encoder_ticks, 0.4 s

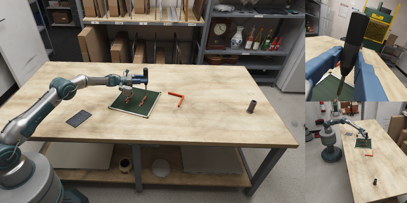R joints 32 64 53 -109 60 -57, 670 -637 181, 5 -100 2, -100 -5 0, 33. Torso joints 11. Base. Camera -473 -708 926, 77 2 -63, 3 -100 1
2411,2779,2653,813,2731,1398,33,11,0,0,2048

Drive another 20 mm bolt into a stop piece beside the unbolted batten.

2411,2781,2656,810,2733,1405,1,11,0,0,2048
